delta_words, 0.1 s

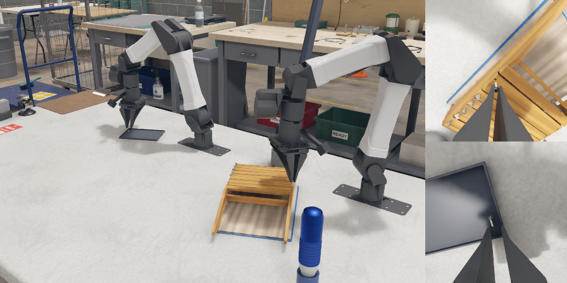R -330 592 1609, -3 100 2, -96 -3 27, 15. L 194 521 1013, -7 100 0, -95 -7 -32, 6. Camera 618, -1 38 92, 100 2 0

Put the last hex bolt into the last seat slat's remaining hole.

R right 0 L tipaway 0 close 4
